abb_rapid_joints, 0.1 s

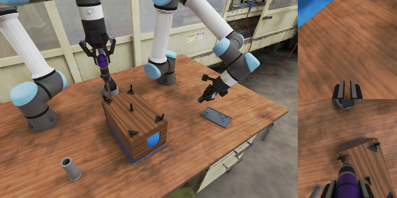R joints 40 -14 98 84 90 56, 270 -66 1136, 0 1 -100, 27 96 1, 34. L joints -23 8 117 94 76 15, 452 378 870, -37 -42 -83, -69 72 -6, 8. Camera 861 -183 1394, -67 38 -64, 50 87 -2
T_ROB_R: MoveAbsJ [40.1,-14.0,98.1,84.3,89.7,56.0], vmax, fine, tool0;
T_ROB_R: g_MoveTo 33.6;
T_ROB_L: MoveAbsJ [-23.1,7.7,117.1,93.8,76.0,15.4], vmax, fine, tool0;
T_ROB_L: g_MoveTo 8.0;

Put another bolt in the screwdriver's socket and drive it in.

T_ROB_R: MoveAbsJ [40.0,-14.0,97.9,84.1,89.6,55.9], vmax, fine, tool0;
T_ROB_R: g_MoveTo 23.8;
T_ROB_L: MoveAbsJ [-21.9,10.8,117.1,101.3,82.0,12.3], vmax, fine, tool0;
T_ROB_L: g_MoveTo 9.0;
